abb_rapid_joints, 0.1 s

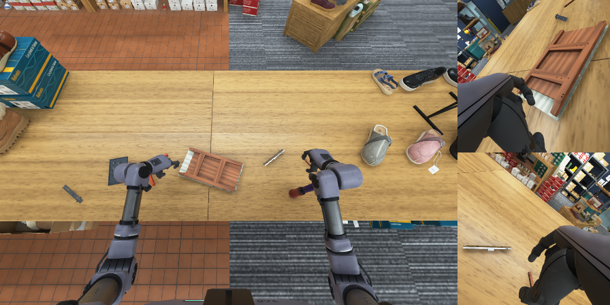R joints -8 21 117 16 -70 10, 439 -351 931, 0 1 -100, 100 0 0, 26, tips 15 18 124, 23 75 126, 5 44 74, -11 40 66, -27 38 59. L joints -2 18 99 45 -70 -47, 434 295 835, 0 0 -100, -69 72 0, 28, tips 15 -17 109, 24 -76 110, 5 -43 74, -11 -40 66, -27 -38 59. Torso joints 558. Base. Head 0 69. Camera 216 0 1645, 36 0 -93, 0 -100 0
T_ROB_R: MoveAbsJ [-8.1,20.9,116.7,15.9,-70.4,9.7], vmax, fine, tool0;
T_ROB_R: g_MoveTo 25.9;
T_ROB_R: Set_thumb [14.7,18.2,124.4];
T_ROB_R: Set_index [23.0,74.8,125.7];
T_ROB_R: Set_middle [5.0,43.5,74.3];
T_ROB_R: Set_ring [-11.3,40.2,66.0];
T_ROB_R: Set_little [-27.1,37.7,59.4];
T_ROB_L: MoveAbsJ [-2.3,18.3,98.9,44.7,-69.8,-46.9], vmax, fine, tool0;
T_ROB_L: g_MoveTo 27.9;
T_ROB_L: Set_thumb [15.2,-16.7,108.6];
T_ROB_L: Set_index [23.6,-76.0,109.9];
T_ROB_L: Set_middle [5.0,-43.3,74.3];
T_ROB_L: Set_ring [-11.3,-40.2,66.0];
T_ROB_L: Set_little [-27.1,-37.8,59.3];
Set_torso [557.9];
Set_base [0.0,0.0,0.0];
Set_head [0.0,68.7];

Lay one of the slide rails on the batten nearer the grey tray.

T_ROB_R: MoveAbsJ [-8.1,20.8,116.7,15.7,-70.5,9.6], vmax, fine, tool0;
T_ROB_R: g_MoveTo 25.6;
T_ROB_R: Set_thumb [14.8,19.0,124.4];
T_ROB_R: Set_index [22.4,74.8,125.7];
T_ROB_R: Set_middle [5.0,43.7,73.7];
T_ROB_R: Set_ring [-11.5,40.2,66.1];
T_ROB_L: MoveAbsJ [-8.9,25.3,101.5,44.6,-59.1,-33.7], vmax, fine, tool0;
T_ROB_L: g_MoveTo 28.3;
T_ROB_L: Set_thumb [15.2,-17.7,108.6];
T_ROB_L: Set_index [23.6,-75.0,109.8];
T_ROB_L: Set_middle [5.0,-43.0,74.4];
T_ROB_L: Set_ring [-11.3,-40.2,66.1];
T_ROB_L: Set_little [-27.4,-37.9,58.8];
Set_base [0.0,0.1,0.0];
